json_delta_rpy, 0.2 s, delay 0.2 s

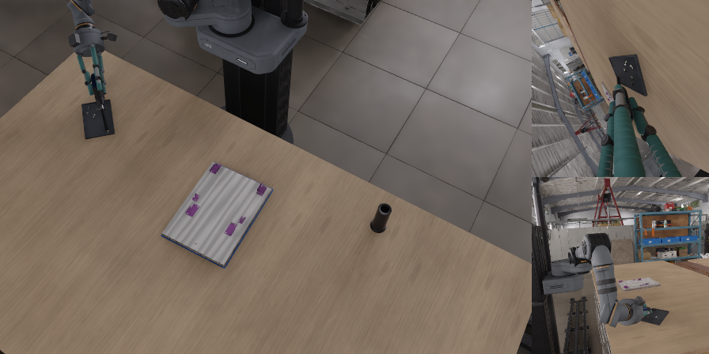R 433 -289 63, 63 68 -38, 3 -51 -86, 30. Base. Camera 1207 813 1475, -46 -27 -84, -52 85 2

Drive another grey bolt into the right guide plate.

{"arm": {"position": {"x": 0.6, "y": 1.3, "z": -0.1}, "rotation": {"roll": 1.3, "pitch": 1.4, "yaw": -0.6}, "grip": 0.08}}
